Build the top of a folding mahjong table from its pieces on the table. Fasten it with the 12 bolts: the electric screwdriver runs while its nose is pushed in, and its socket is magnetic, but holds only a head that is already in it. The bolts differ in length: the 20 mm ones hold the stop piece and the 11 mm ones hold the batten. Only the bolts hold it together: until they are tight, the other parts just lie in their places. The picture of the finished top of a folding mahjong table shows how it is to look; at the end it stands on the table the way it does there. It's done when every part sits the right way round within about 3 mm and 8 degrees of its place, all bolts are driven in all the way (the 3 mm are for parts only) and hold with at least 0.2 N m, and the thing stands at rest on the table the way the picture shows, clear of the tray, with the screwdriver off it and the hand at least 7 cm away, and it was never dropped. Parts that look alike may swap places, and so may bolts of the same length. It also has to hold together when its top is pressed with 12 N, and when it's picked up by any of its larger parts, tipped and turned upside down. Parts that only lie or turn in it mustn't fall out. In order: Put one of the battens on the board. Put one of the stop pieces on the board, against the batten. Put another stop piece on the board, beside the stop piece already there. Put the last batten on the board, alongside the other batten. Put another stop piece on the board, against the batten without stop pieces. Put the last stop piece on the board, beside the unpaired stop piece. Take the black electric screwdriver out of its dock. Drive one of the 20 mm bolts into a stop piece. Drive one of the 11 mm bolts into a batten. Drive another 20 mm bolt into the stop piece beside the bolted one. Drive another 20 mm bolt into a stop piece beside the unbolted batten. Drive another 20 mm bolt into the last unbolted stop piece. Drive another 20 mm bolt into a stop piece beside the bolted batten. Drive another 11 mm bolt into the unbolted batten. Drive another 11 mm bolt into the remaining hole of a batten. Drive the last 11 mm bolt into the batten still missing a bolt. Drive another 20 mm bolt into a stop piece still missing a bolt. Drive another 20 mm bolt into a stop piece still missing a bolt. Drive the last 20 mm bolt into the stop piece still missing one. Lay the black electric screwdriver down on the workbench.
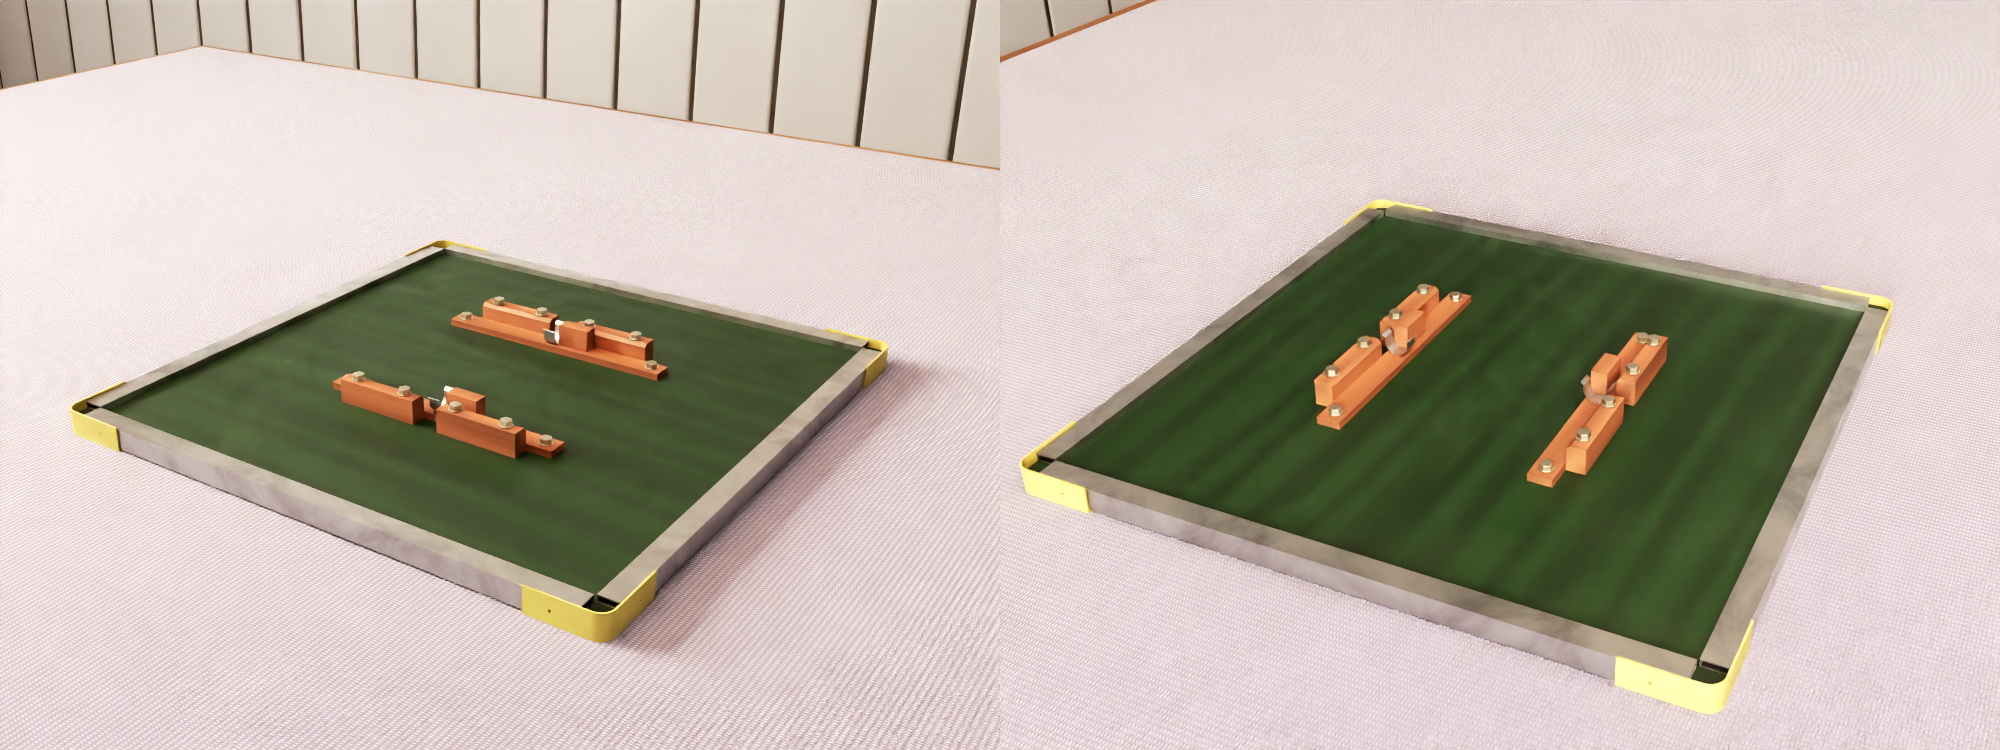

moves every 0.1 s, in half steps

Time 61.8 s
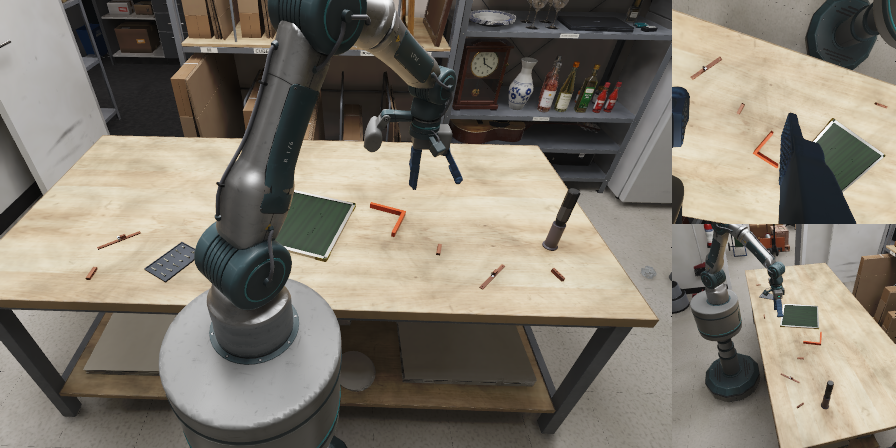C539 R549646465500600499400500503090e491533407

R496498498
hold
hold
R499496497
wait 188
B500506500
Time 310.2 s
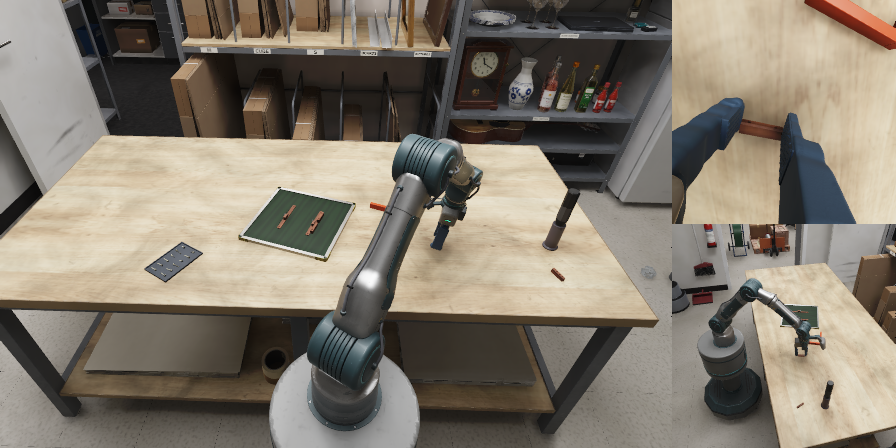C539 R583722505487598514534491594045e543609429

R498490499511502535500
R499490497511502535500
R499492497512502533500
R499492497512502533500
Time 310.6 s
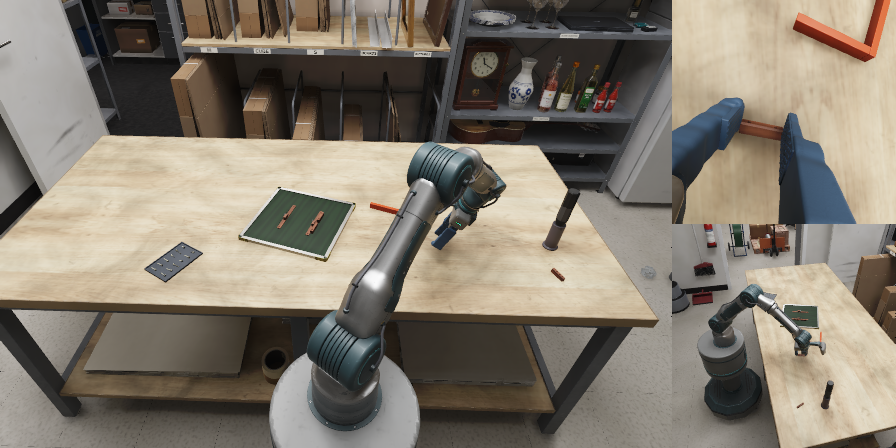C539 R583721505464591522537492592045e551613428

R498492499511502535500
R499492497513502536500
R499494497513502536500
R499494497514504534500
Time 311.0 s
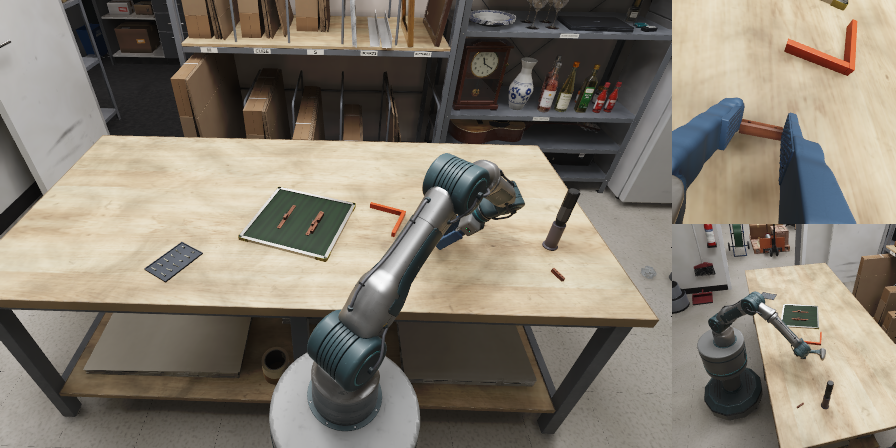C539 R583720505443576530541494591045e560620428

R497494496514504534500
R500494496514504534500
R500496496514502534500
R502498496515502532500
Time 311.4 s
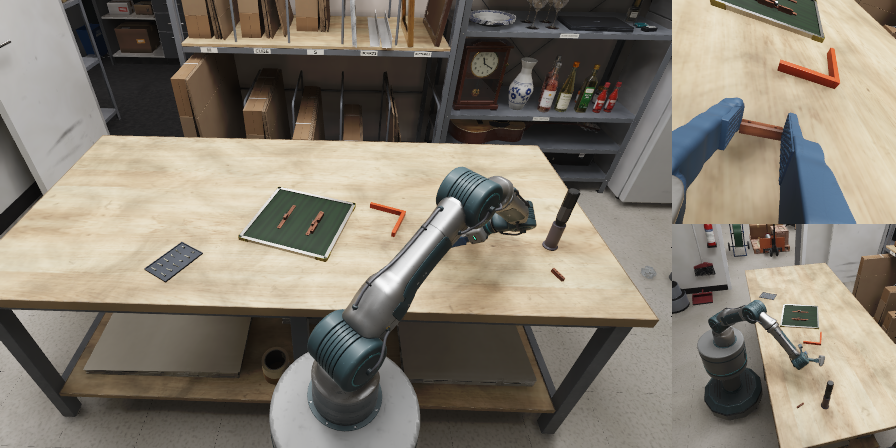C539 R583719504427557538544496590045e569628428

R502500496512504529500
R499502497511504526500
R498508499509502518500
R499518497505502512500
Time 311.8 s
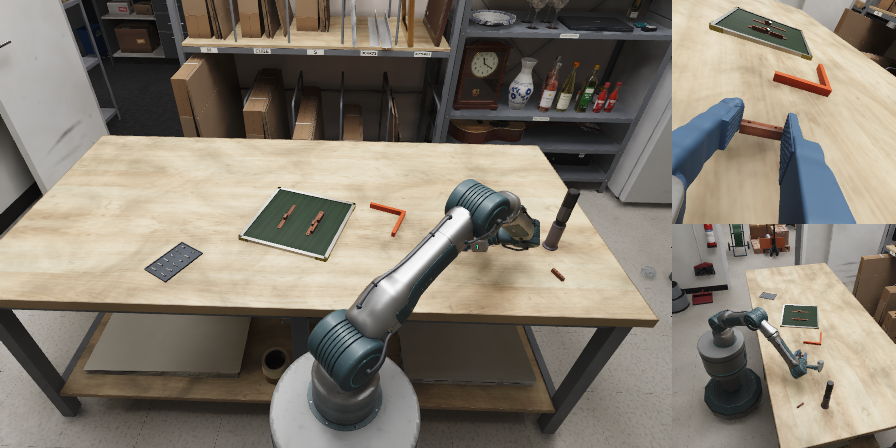C539 R584721504420542544547497588045e575636428

R498522499
R498522499
R498516499500500500500
R498508499
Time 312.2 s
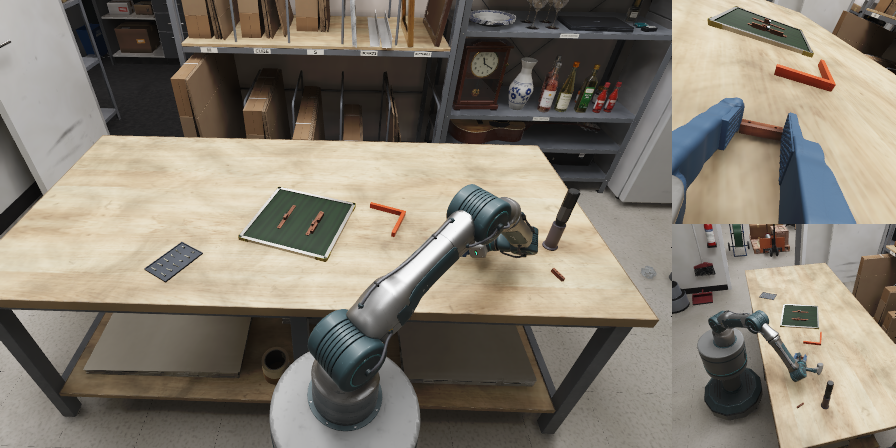C539 R584725504420540544547497588045e577640429

R499502497
R497500496501500498515
R497500496500500500507
hold
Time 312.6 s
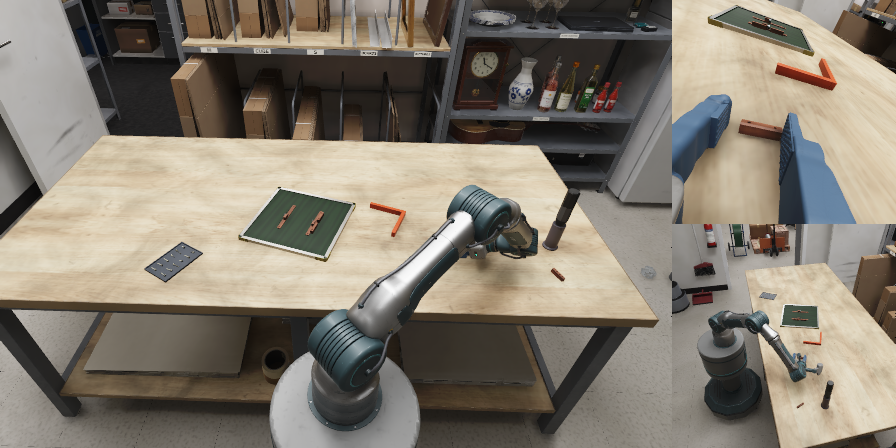C539 R584726504420540544547497588059e577640429

hold
hold
hold
hold
